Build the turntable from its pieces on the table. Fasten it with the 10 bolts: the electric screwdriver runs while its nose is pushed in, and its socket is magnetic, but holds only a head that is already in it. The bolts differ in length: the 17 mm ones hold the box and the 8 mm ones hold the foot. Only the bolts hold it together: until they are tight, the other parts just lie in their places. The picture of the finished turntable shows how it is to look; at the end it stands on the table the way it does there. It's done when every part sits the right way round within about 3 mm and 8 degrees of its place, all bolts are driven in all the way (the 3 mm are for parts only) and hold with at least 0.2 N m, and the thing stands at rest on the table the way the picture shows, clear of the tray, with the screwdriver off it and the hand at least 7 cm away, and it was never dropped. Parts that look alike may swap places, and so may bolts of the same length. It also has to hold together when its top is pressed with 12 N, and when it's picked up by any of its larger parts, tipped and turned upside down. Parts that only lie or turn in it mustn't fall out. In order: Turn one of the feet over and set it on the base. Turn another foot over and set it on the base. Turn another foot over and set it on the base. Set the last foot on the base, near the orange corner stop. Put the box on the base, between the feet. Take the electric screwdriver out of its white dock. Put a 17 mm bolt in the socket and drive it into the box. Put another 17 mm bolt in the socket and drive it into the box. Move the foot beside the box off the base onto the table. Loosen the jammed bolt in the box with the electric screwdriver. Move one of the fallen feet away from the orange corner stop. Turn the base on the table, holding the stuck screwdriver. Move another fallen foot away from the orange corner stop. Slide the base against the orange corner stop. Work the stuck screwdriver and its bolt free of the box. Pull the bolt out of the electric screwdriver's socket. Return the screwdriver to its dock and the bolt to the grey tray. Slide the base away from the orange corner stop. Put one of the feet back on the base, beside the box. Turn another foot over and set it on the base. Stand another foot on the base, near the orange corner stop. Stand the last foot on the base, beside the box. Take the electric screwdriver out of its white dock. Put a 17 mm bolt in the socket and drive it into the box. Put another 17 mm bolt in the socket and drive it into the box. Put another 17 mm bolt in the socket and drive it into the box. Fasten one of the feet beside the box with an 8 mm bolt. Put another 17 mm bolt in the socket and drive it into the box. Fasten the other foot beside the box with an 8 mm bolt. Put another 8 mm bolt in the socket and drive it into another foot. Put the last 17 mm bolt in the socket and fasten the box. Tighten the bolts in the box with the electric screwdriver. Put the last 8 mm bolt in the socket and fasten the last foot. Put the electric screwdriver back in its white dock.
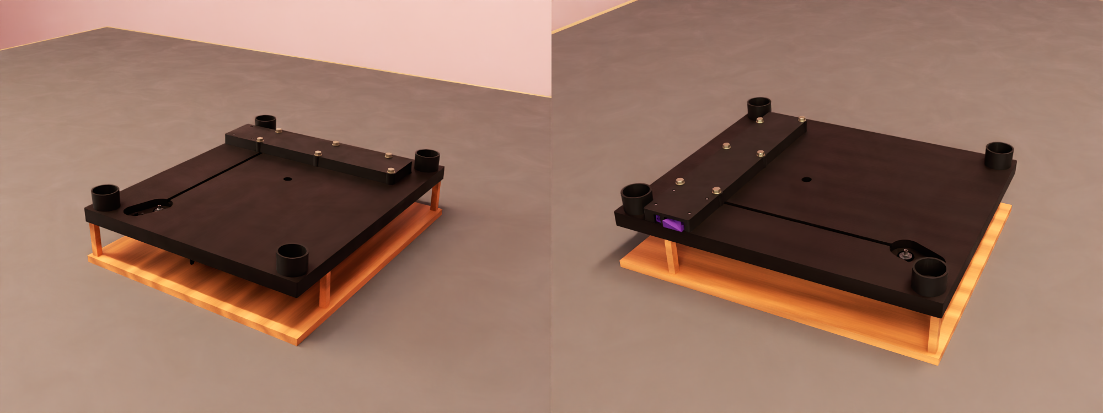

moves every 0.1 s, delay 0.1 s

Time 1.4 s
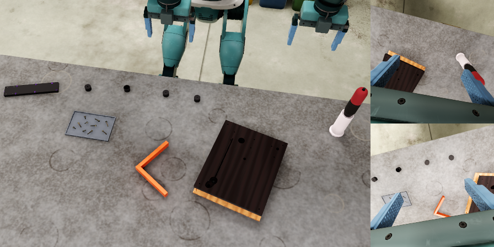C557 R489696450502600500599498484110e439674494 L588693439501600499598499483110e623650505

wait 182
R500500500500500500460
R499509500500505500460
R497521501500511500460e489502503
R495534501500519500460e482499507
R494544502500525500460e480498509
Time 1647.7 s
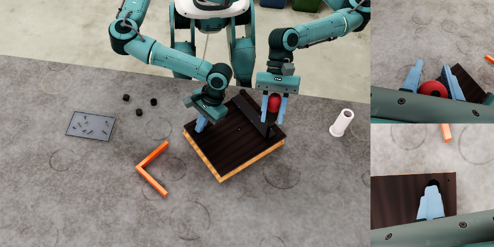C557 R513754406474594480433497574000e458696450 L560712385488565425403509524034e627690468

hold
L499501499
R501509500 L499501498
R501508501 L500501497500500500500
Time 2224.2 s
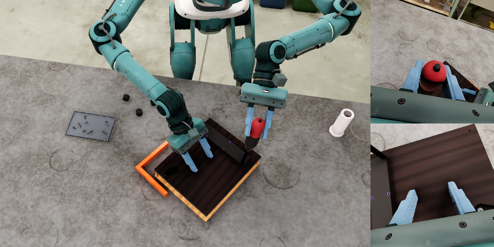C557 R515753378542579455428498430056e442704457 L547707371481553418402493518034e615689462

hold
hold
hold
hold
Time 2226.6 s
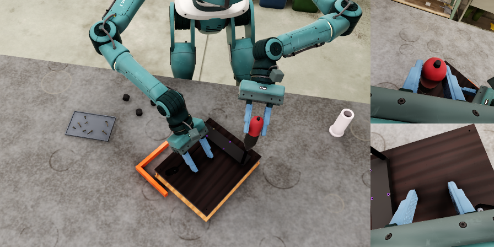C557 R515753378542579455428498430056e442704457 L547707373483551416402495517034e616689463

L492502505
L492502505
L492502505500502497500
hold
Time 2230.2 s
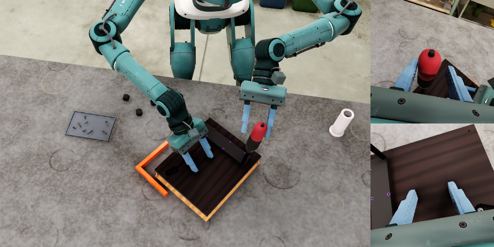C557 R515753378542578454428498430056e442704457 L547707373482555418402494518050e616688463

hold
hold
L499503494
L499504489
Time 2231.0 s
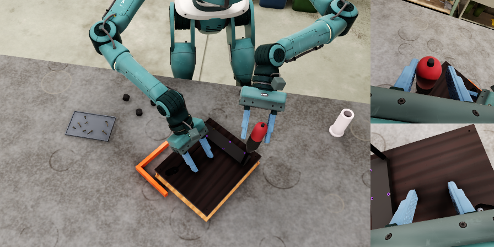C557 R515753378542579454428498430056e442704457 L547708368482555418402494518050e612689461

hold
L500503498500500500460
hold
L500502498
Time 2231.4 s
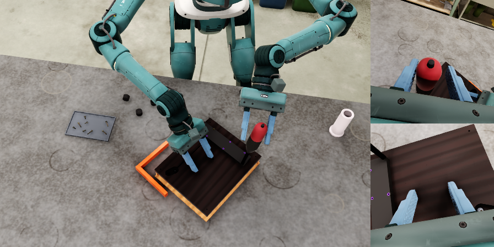C557 R515753378542578454428498430056e442704457 L547708368482555418402495518044e612689461

hold
hold
hold
hold
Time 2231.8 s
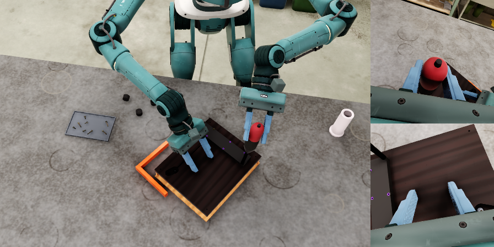C557 R515753378542578454428498430056e442704457 L546708368481555418402494518034e612689462

hold
hold
hold
hold
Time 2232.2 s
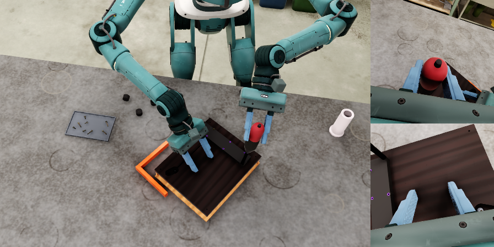C557 R515753378542578454428498430056e442704457 L547708368481555418402493518034e612689462

hold
hold
hold
hold
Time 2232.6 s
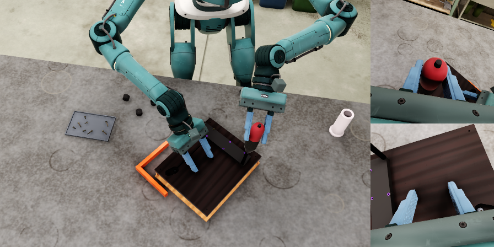C557 R515753378542578454428498430056e442704457 L547708368481555419402494518034e612689462

hold
hold
hold
hold
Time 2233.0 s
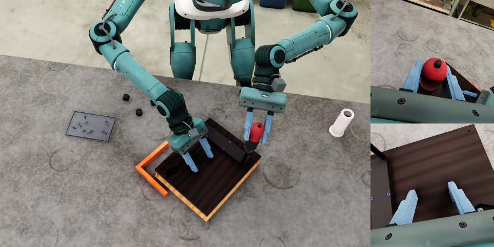C557 R515753378542578454428498430056e442704457 L547708368481555418402494519034e612689462

hold
hold
hold
hold
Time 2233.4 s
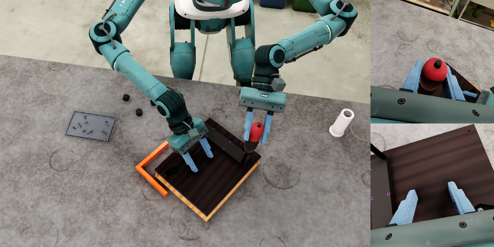C557 R515753378542578454428498430056e442704457 L547708368481554418402494519034e613689462

hold
hold
hold
hold
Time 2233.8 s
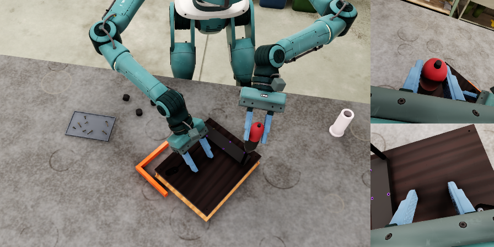C557 R515753378542578454428498430056e442704457 L547708368481554418402494518033e612689462

hold
hold
hold
hold
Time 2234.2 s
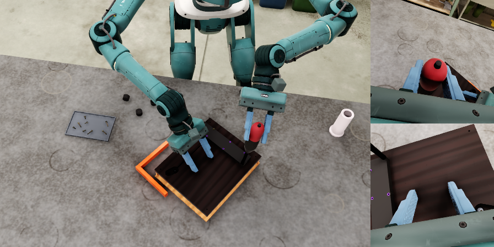C557 R515753378542578454428498430056e442704457 L547708368481555418402494518034e612689462

L501503498
L503503499501500500500
L505503501503500500500
L506503502
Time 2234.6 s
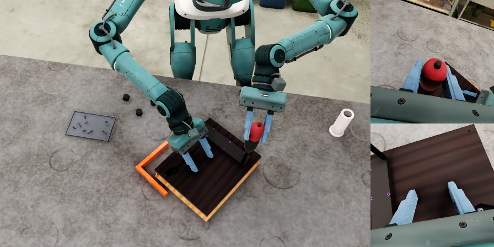C557 R515753378542578454428498430056e442704457 L547708368481555418402493518034e614689462

L505504503504500499500
L506504504504500499500e505495502
L505504505
L504503504503500498500
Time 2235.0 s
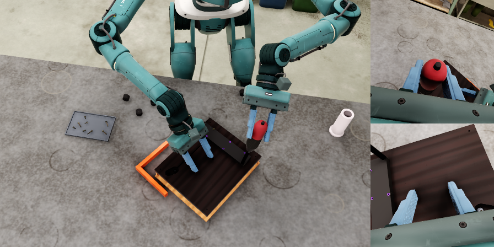C557 R515753378542578454428498430056e442705457 L549708370479555419402490519034e617689463

L503504502
L502503502502499497500
L502503501501499497500
L502502501
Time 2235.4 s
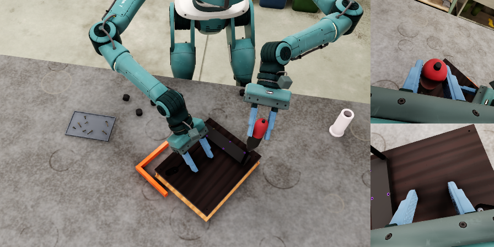C557 R515753378542578454428498430056e442705457 L549708371479556420402490519034e617689463

L501502501500500498500
L501503501500500498500
L501502501
L501502501
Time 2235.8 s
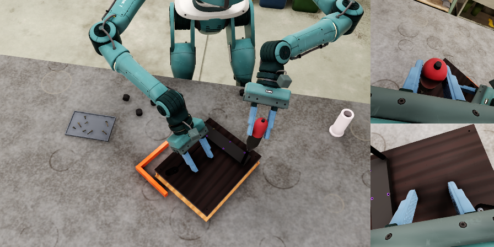C557 R515753378542578454428498430056e442705457 L549708372479556420402490519034e617689463

L501503501499500498500
L500502501
hold
L501503500
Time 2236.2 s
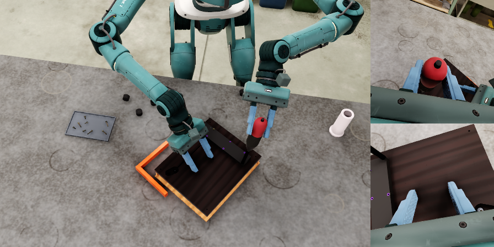C557 R515753378542578454428498430056e442705457 L549708372479555419402491519034e617689463

L501502501
L502502500500500499500
L501502500
hold
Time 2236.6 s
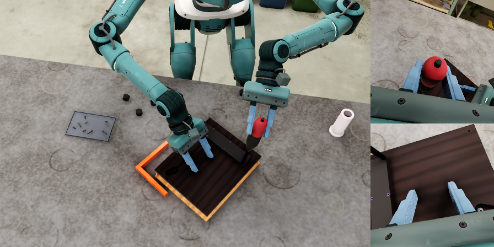C557 R515753378542578454428498430056e442705457 L549708373479554419402491519034e618689463

hold
hold
L501503499
L501502499
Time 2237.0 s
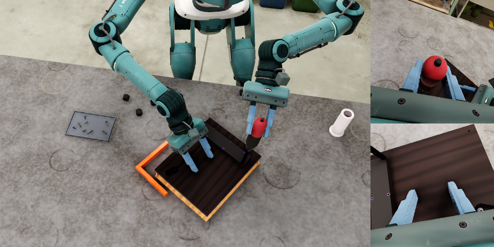C557 R515753378542578454428498430056e442705457 L549708373479554419402491519034e618689463

hold
hold
hold
hold
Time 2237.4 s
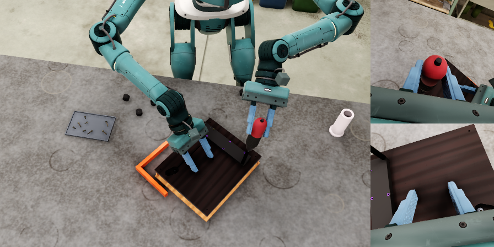C557 R515753378542578454428498430056e442705457 L549708373480554419402491519034e618689463

hold
hold
hold
hold
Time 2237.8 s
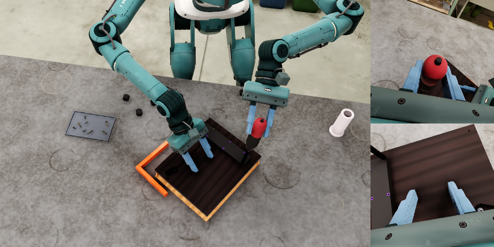C557 R515753378542578454428498430056e442705457 L549708373480554418402491519034e618689463

hold
hold
hold
hold
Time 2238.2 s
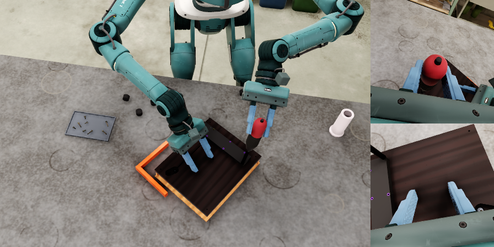C557 R515753378542578454428498430056e442705457 L549708373479554418402491519033e618689463

hold
L500502499
L499502498502500498500
L498502497502500497500
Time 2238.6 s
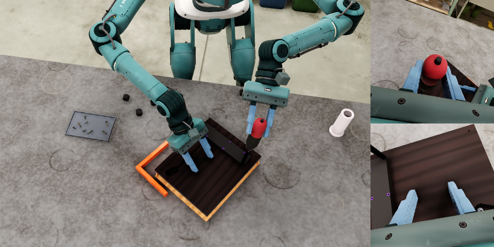C557 R515753378542578454428498430056e442705457 L549708373479554418402491519034e618689463

L498502498
L499502498502500498500
L499503498502500498517
hold
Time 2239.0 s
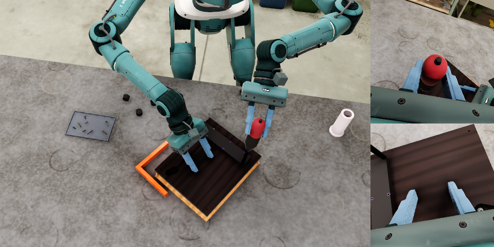C557 R515753378542578454428498430056e442705457 L548708372481554418402493519034e616689463

hold
L501503499
hold
hold
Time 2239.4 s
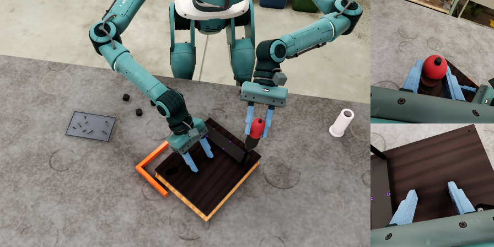C557 R515753378542578454428498430056e442705457 L548708372480555418402493519034e616689463

hold
hold
hold
hold
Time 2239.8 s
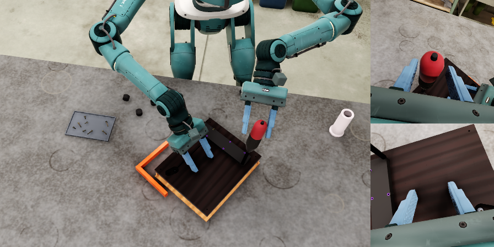C557 R515753378542578454428498430056e442705457 L548708373481556419402494519051e616688463

L500502497
L499503493
L498503489
L497503487
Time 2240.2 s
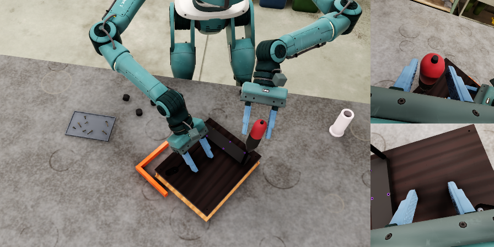C557 R515753378542578454428498430056e442705457 L548708371481556419402494519051e614688462

L498502487
L499502491
hold
hold
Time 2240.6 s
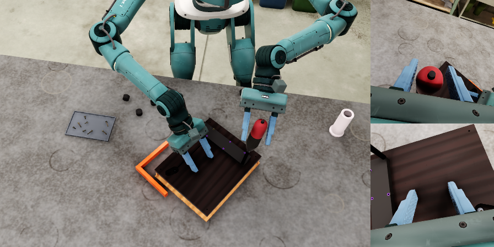C557 R515753378542578454428498430056e442705457 L547708367481556419402494519051e612688461

L500502498500500500460
hold
hold
hold
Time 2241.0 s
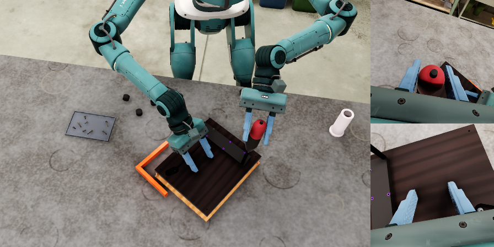C557 R515753378542578454428498430056e442705457 L547708367481556419402494519037e612688461

hold
hold
hold
hold
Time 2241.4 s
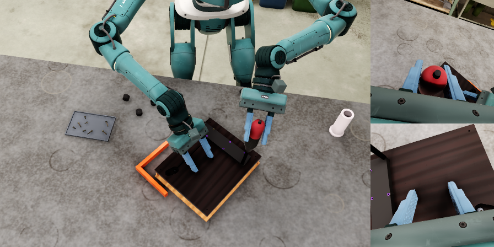C557 R515753378542578454428498430056e442705457 L547708367481555419402493519034e612689461

L501502498
hold
hold
L501502498501500499500
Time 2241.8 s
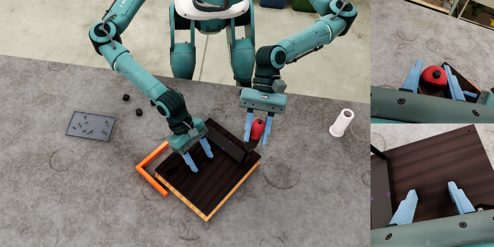C557 R515753378542578454428498430056e442705457 L547708367481555419402493519034e612689461

hold
hold
hold
L500502499
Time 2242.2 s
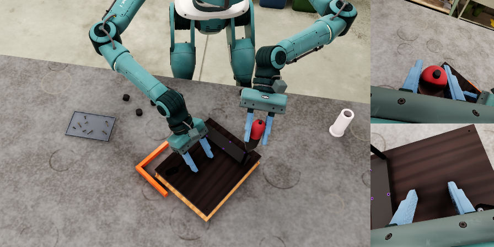C557 R515753378542578454428498430056e442705457 L547708367480555419402493519034e612689462

hold
hold
hold
hold
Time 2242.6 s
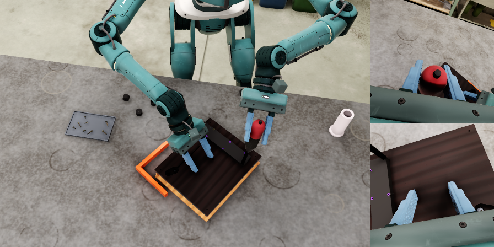C557 R515753378542578454428498430056e442705457 L547708367480555419402493519034e612689462

hold
hold
hold
hold
